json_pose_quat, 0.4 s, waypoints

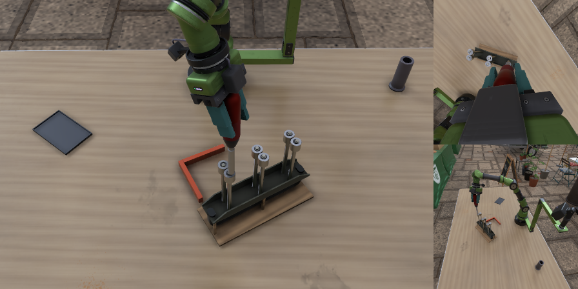R 493 46 367, 18 29 -94, 85 -52 0, 39. Camera 1025 34 956, -63 -2 -78, -1 100 -2
{"arm": {"position": [0.493, 0.046, 0.367], "rotation": [0.084, -0.860, -0.480, -0.151], "gripper": 0.039}}

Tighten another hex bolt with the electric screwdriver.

{"arm": {"position": [0.488, 0.043, 0.365], "gripper": 0.029}}
